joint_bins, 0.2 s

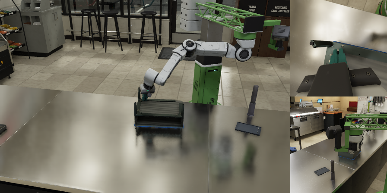R joints 111 98 -124 67 91 -75 137, 253 -678 103, -40 -8 -91, 0 100 -8, 6. Torso joints 353. Base. Camera 1852 -1168 965, -85 26 -45, 30 95 -1

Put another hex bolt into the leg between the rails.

128 128 128 128 128 128 128 57 128 128 128 128
